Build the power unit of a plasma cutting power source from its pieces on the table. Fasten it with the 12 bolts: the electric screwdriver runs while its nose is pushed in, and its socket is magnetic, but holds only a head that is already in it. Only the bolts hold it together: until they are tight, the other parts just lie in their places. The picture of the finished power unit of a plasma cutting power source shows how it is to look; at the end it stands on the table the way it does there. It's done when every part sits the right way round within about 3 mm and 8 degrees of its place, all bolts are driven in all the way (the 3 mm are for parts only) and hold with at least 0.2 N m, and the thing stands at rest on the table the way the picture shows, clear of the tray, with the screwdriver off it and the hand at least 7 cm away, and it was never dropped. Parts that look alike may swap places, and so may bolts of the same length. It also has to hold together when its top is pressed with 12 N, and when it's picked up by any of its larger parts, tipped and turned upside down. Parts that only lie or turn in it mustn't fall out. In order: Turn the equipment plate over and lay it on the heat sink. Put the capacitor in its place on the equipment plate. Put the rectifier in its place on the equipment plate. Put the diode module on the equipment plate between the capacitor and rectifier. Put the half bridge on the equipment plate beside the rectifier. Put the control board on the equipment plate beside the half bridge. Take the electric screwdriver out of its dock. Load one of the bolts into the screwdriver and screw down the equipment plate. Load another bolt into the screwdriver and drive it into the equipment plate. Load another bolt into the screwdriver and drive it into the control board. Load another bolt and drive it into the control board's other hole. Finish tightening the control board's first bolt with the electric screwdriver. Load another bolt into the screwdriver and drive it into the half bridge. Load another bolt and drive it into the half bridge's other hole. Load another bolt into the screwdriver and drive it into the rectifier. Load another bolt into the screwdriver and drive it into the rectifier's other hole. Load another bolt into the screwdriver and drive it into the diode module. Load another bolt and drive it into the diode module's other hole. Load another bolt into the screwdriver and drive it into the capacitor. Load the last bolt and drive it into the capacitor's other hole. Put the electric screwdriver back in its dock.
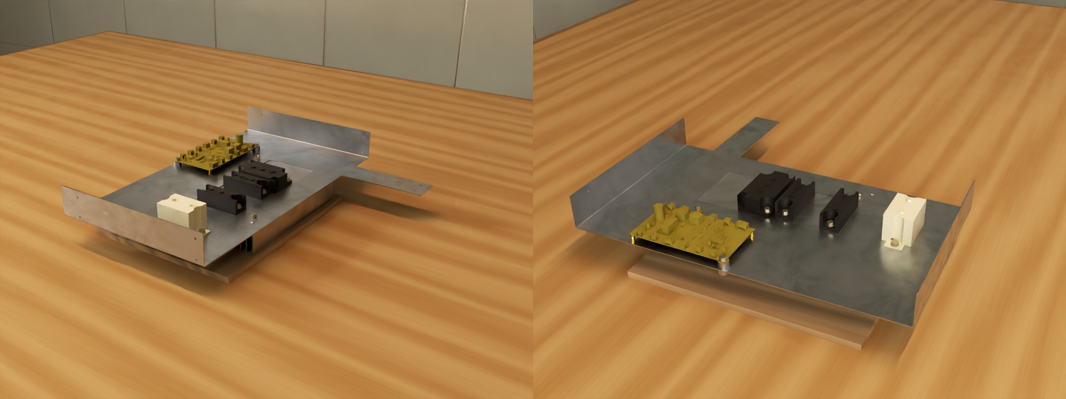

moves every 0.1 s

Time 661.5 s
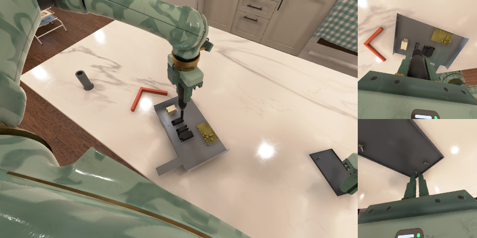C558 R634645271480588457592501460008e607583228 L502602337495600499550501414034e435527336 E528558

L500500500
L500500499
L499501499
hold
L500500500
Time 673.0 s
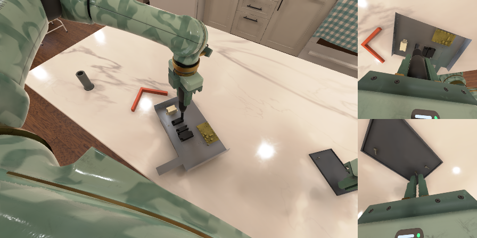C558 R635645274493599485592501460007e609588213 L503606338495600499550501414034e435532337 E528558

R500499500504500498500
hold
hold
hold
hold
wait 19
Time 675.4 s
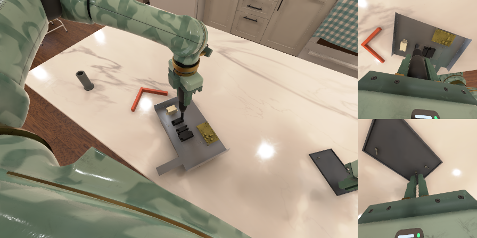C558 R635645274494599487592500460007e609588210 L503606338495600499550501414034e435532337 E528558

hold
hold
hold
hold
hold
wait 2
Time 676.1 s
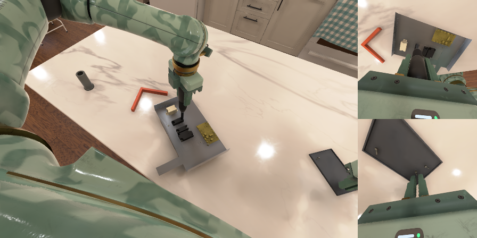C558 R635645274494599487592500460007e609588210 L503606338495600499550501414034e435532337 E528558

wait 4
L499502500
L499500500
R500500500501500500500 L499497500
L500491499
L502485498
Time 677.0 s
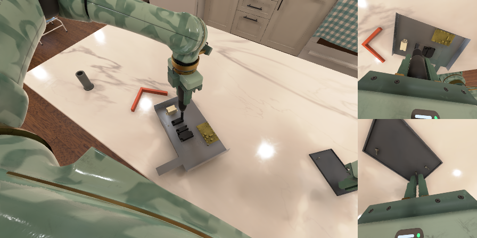C558 R635645274494599488592501460007e609588209 L502604337495600499550501414034e434531337 E528558

L508476495500503500500
L518473490500506500500
L530472485500510500500
R500500500 L539472480500513500500
L543475478500514500500
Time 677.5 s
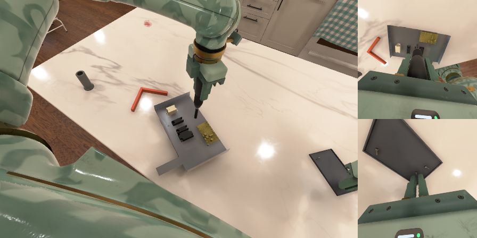C558 R635645274494599488592501460007e609588209 L517590330495600499535501406034e446523337 E528558

L545478477500514499500
L544480478500515499500
L543482478499515499500
L543485477500515499500
L544488476500515499500
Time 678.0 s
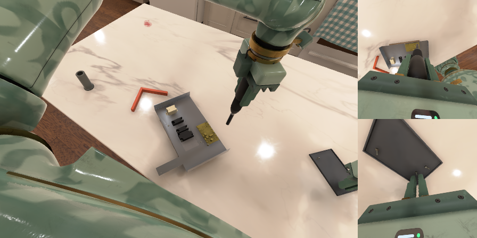C558 R635645274494599488592501460007e609588209 L542581317495600500507501400034e470519331 E528558

L544490477500515499500
L543493478500514499500
L539496481500513499500
L533497485500511499500
L524497490500508499500
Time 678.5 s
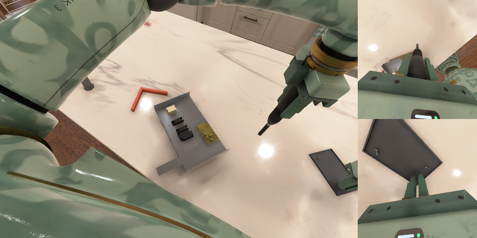C558 R635645274494599488592501460007e608588210 L564578307495600500483500401034e491521321 E528558

L514498494500505499500
L505499498
hold
hold
hold
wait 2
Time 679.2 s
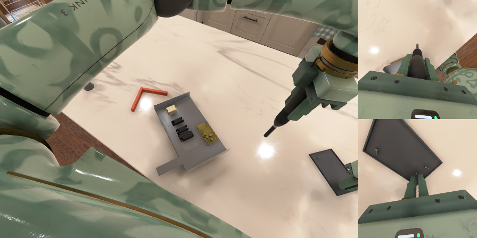C558 R635645274494599488592501460007e608588209 L566578306496600501480500402034e495522318 E528558

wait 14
R499500500500501500500
R499500499500502500500
R499501499500503500500
R499502499499503500500
R499503499
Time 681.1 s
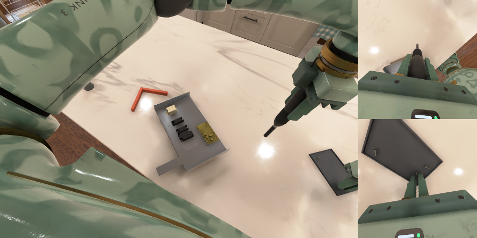C558 R635646274493599487590501457007e608589210 L566578306496600501480500402034e495522318 E528558

R499503500500501500500
R499504500
R499504499
R499503499
hold
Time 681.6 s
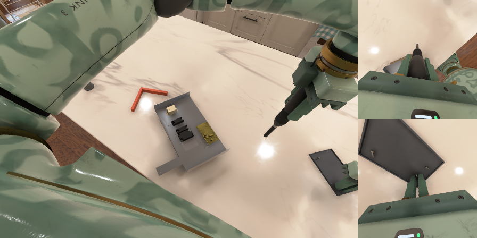C558 R634648273493599487590501456007e608589210 L566578306496600501480500402034e495522318 E528558

R500501500
R500501500500500500493
hold
hold
hold
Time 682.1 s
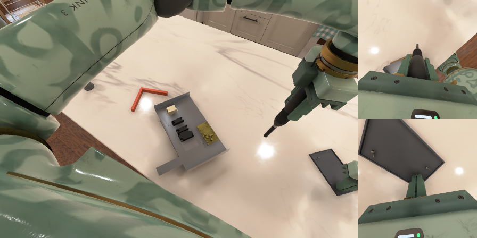C558 R634648274493599487590501456001e608589210 L566578306496600501480500402034e495522318 E528558

hold
hold
hold
hold
hold
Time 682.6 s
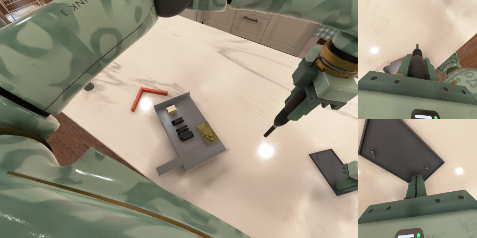C558 R634648274493599487590501456001e608589210 L566578306496600501480500402034e495522318 E528558

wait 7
R499500500
R499497500
R499493500500501501500
R498487501501505501500
R495483502502512501500e502500496
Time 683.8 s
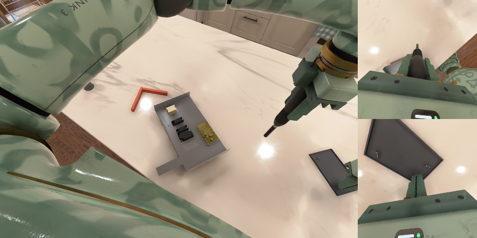C558 R634644274492599489587502451001e608588209 L566578306496600501480500402034e495522318 E528558

R490484503503523503500
R485485505504532505500
R480487507504539506500
R477488509504544508500
R477489509503545510500e497504489
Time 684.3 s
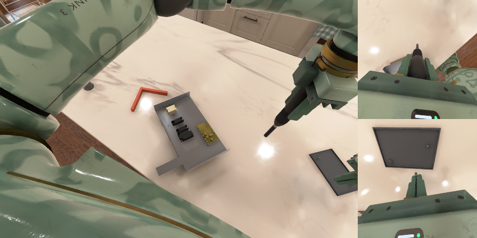C558 R626637278479598507536514408001e609589204 L566578306496600500480500402034e494522318 E528558

R477489509502545512500
R477490510501545514500
R478490510500544515500
R477492510498544517500e494506492
R477493510497543518500
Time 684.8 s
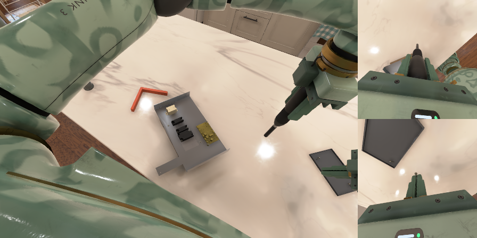C558 R615632282468590530450511414001e607591199 L566578306496600500480500402034e494522318 E528558

R477493510497542519500
R477492509496540521500e492507491
R478492508495539523500
R478493508494539524500
R478493508493539526500e489508492
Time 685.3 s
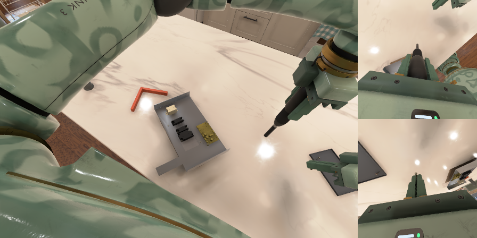C558 R603629285463579548407474473001e603594194 L566578306496600500480500402034e494522318 E528558

R478493508492537527500
R477493509491535529500
R478493509491534530500e487510495
R478494509490533531500
R479495508489531532500
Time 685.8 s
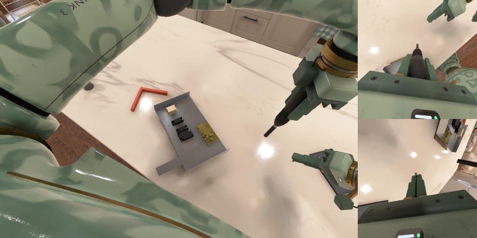C558 R589626289458567562440429536001e596599191 L566578306496600500480500402034e494522318 E528558

R479495508488529533500e484510497
R478496508488528534500
R478496508487527535500
R479496508486525537500
R479496508486523538500e481509498
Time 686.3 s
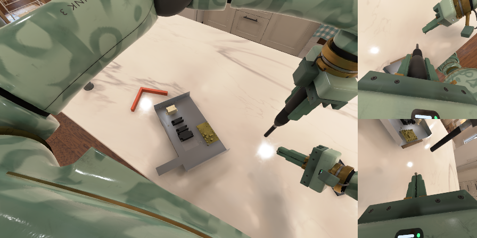C558 R577624294452552570520428567001e588604189 L566578306496600501480500402034e494522318 E528558

R478497508486522538500
R478498507485520539500
R478498507485518540500
R481498507487515536500e480508500
R483499506488512532500 L500499500
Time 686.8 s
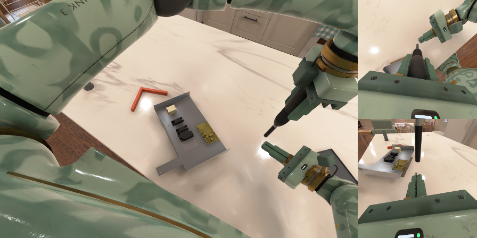C558 R565622299445534576576483562001e577608189 L566578306496600501480500402034e494522318 E528558

R487499504491508523500 L500501500
R492500502495505513500 L500504499
R497500501498502505500 L499507499
L499508499
L499506500
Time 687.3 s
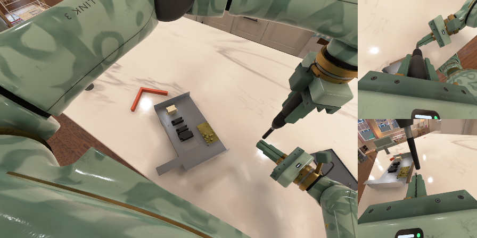C558 R563621300444530578581501558001e574610189 L566582306496600501480500402034e495524319 E528558

R500499500501500500500 L500504499
hold
hold
hold
L499498500
hold
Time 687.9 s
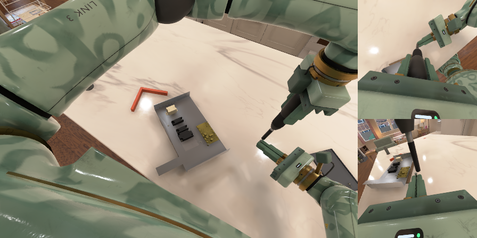C558 R563621300444529578581501558001e573610189 L566583306496600501480500402034e495524319 E528558

hold
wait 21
L498499498
L497499497
L497499497
L497500497
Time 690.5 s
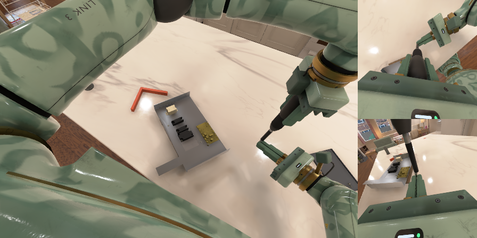C558 R563621300444529578581501558001e574610189 L565583305496600501480500402034e494524319 E528558

hold
L499501499
L499501499
L499501500
hold
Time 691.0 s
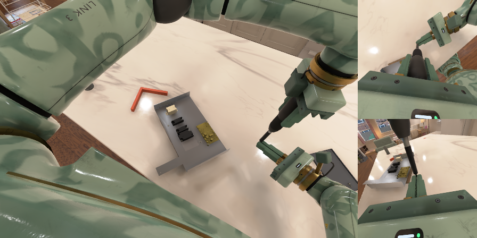C558 R563621300444529578581501558001e573610189 L565584305496600500480500402034e494525320 E528558

L500500500
hold
hold
R500499499500500500500
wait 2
L499499499501500500500
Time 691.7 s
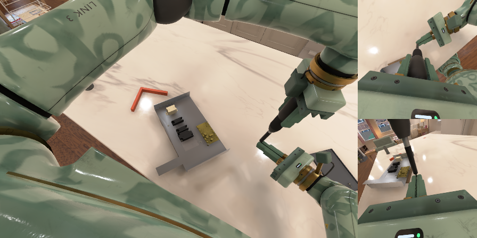C558 R563622300444530578582501558001e574610189 L565584304496600500480500402034e494525319 E528558

hold
hold
hold
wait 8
L500499500500496500500
L499499500500487500500
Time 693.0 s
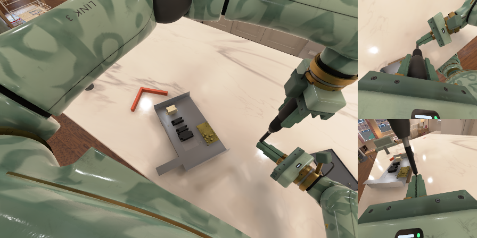C558 R563622300444529578582501558001e574610189 L565584304496600500483500402034e494525319 E528558

L499499500500479500500
L499499500500477500500
L499499499501476501500
L499499499501476501500
L500499500500476500500
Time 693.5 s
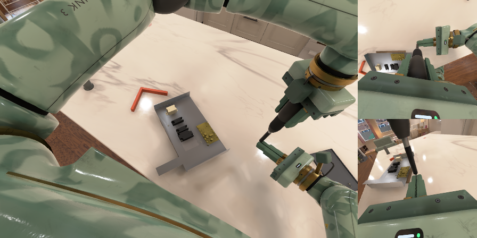C558 R563622300444529578581501558001e574610189 L564584305496600499525500403034e494520318 E528558

L499498500500476500500
R499499500 L499498499501476501500
L499498499501477501500
L499499499500476500500
L499499500500476500500
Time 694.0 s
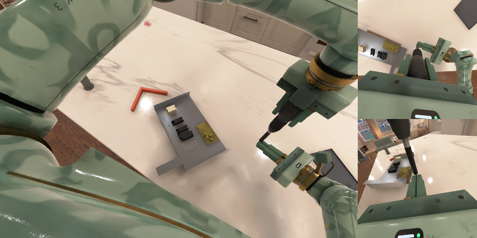C558 R563621300444529578581501558001e573610189 L562584304497600498565500424034e494516317 E528558

L499498500500476500500
L500498499500477500500
L500498499500477500500
L499499499500476500500
L499499499500480500500
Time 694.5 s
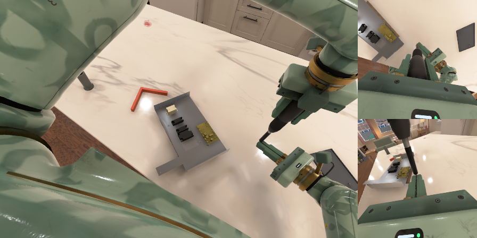C558 R563621300444529578581501558001e574610189 L561584304499600496592500461034e495512315 E528558

L499499499500490500500
hold
hold
hold
hold
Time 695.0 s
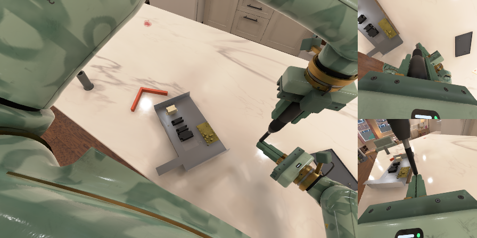C558 R563621300444529578581501558001e574610189 L561584303499600496595500470034e495511314 E528558

hold
hold
hold
hold
hold
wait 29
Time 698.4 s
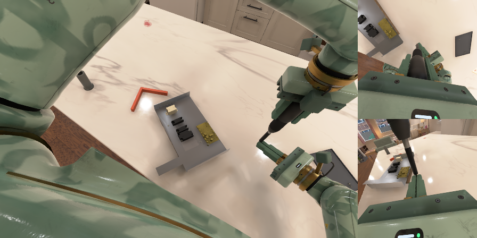C558 R563621300444529578581501558001e574610189 L561584303499600496595500470034e495511314 E528558

R500500500500500500515
R500500500500500500509
hold
hold
hold
L500496500
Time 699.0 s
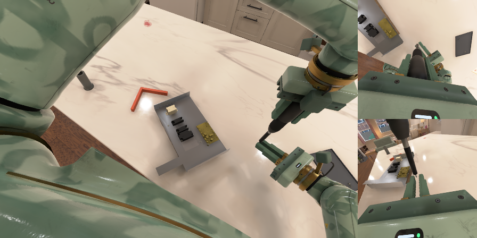C558 R563621300444529578581501558010e574610189 L561584303499600496595500470034e495511314 E528558

R500499499 L498492500
R500499498 L495488501500501500500
R502498496500500499500 L487487504500504500500
R505498493501499497500 L476488509500507500500
R509498492503497491500 L466491514500510501500
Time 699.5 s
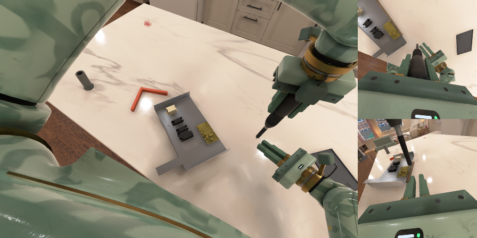C558 R564621299444530578581499558010e575609187 L555579306499600496593499464034e489507318 E528558

R512498493507494481500 L457495517500512501500
R516499495510490472503e512496502 L452499518500513501500
R518501498512487465500 L452502517500514501500
R520502500513484461496 L453504518500514501500
R521503500513482460500 L454505518500514501500
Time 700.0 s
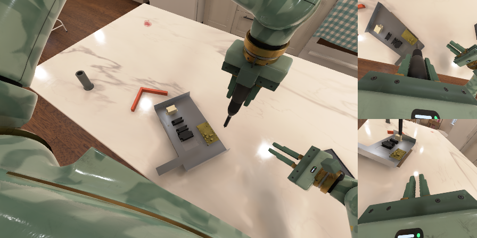C558 R573622296450545574553449568008e582606188 L532579316498600497582500442034e466507329 E528558

R520503500513480461500 L454507517499514501500
R520502500512478462500e517493511 L454509516500514501500
R521502501511476463500 L454511517500514501500
R521504501511475464500 L454514517500514501500
R520504500510473465503 L456517517500513501500
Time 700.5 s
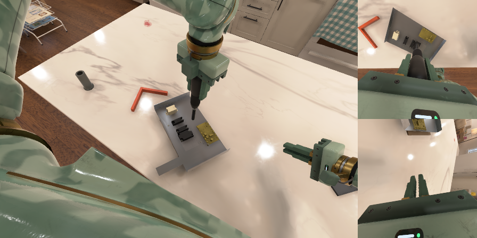C558 R585625296459563566475422558008e593602194 L508585326497600498564500423034e440514334 E528558

R520504500509471466503 L459518515500512501500
R520504500509470467496e513491514 L467520512500510501500
R521505499508468468500 L478522509500507501500
R520505499507467470495 L489520505
R521506499506465471500 L496517502500501500500
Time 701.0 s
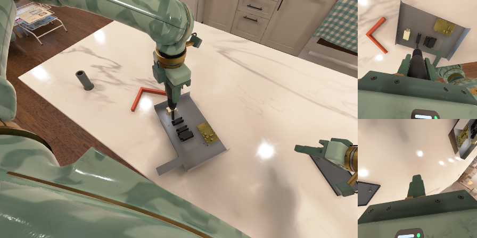C558 R598628296466576555412453511000e601596201 L493597333495600499551501414034e426524334 E528558

R521506499505464472500e509492516 L499513501
R520506500504463473500 L500507500
R520506500503461474500 L500503500
R520506499501461477500
R520506498500460479500
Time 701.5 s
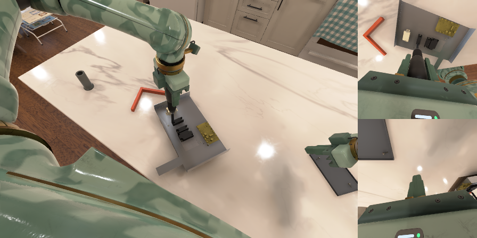C558 R610631298473589538417499444000e606591210 L493601333496600499551501414034e426527335 E528558

R520506499500459480500e503493518
R521507500499459481500
R521509499497458483500
R521509499496457484500
R521509498495456486500
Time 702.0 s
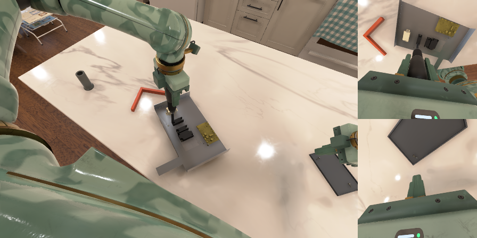C558 R621635299483597516485513402000e607587220 L493601333496600499551501414034e426527335 E528558

R520509498494458488500
R517510499494464491500
R513511499495472493500
R508512499497483496500
R504511499499492498500
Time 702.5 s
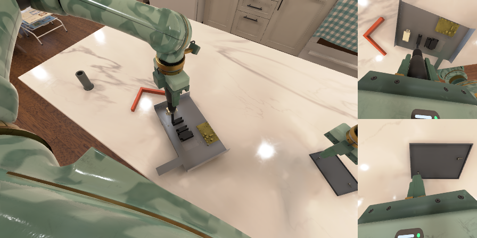C558 R628641299493600498545501411000e607584228 L493601333496600499551501414034e426527335 E528558

R501508500
R500504500
hold
hold
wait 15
R500500499500499500500
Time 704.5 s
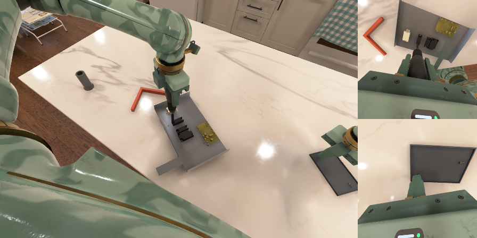C558 R629643299494600498547501412000e606584229 L493601333496600499551501414034e426527335 E528558

hold
hold
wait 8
L500500499
L500501499
L500501499
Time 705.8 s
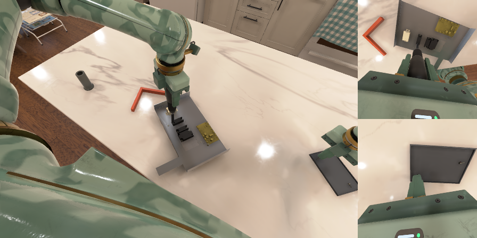C558 R629644299494600498548501412000e606584229 L493602333496600499551501414034e426527335 E528558

L500501499
hold
L500500500
L500500500
L500500499
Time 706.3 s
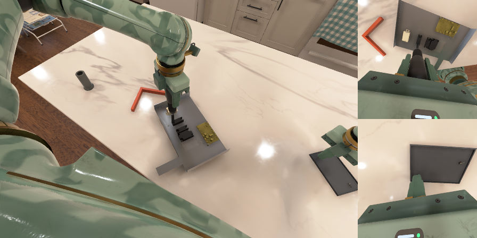C558 R629644299494600498548501412000e606584229 L493603333496600499551501414034e426527335 E528558

L500500499
hold
L500500500
L500500499
L500500499
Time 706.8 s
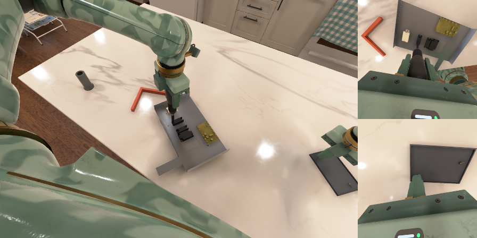C558 R629644299494600498548501412000e606584229 L493603333496600499551501414034e426528335 E528558

hold
L500500500
L500501500
hold
L499500499
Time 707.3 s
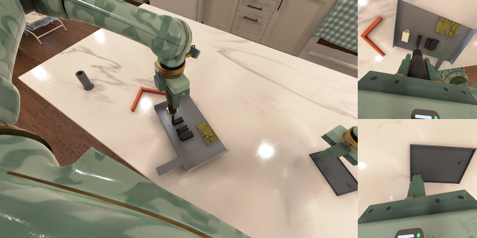C558 R629644299494600498548501412000e606584229 L494604333496600498551501414034e427528335 E528558

hold
hold
L500500500
hold
hold
